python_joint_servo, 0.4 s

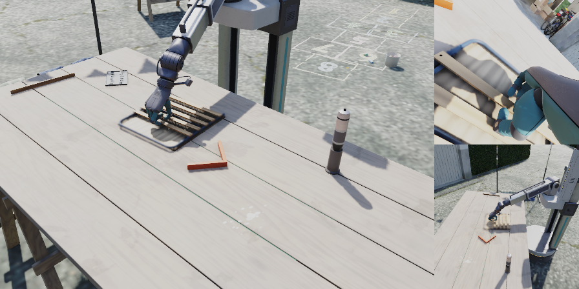R joints -24 72 175 -12 -41 25, 708 285 18, -10 2 -100, 99 12 -9, 10, tips 18 27 105, 18 68 105, 6 36 87, -9 32 78, -18 32 70. Torso joints 691. Base. Camera 1571 1370 853, -61 -56 -56, -69 73 1
arm.servo_j([-0.420, 1.253, 0.175, -0.205, -0.719, 0.429])
arm.gripper.move(0.010)
arm.move_thumb(0.018, 0.027, 0.105)
arm.move_index(0.018, 0.068, 0.105)
arm.move_middle(0.006, 0.036, 0.087)
arm.move_ring(-0.009, 0.032, 0.078)
arm.move_little(-0.018, 0.032, 0.070)
torso.move(0.691)
base.move(0.000, 0.000, 0.000)

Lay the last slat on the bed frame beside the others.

arm.servo_j([-0.415, 1.279, 0.169, -0.210, -0.746, 0.439])
arm.gripper.move(0.012)
arm.move_thumb(0.017, 0.025, 0.104)
arm.move_index(0.017, 0.070, 0.105)
arm.move_middle(0.006, 0.037, 0.087)
arm.move_ring(-0.009, 0.031, 0.077)
arm.move_little(-0.018, 0.033, 0.071)
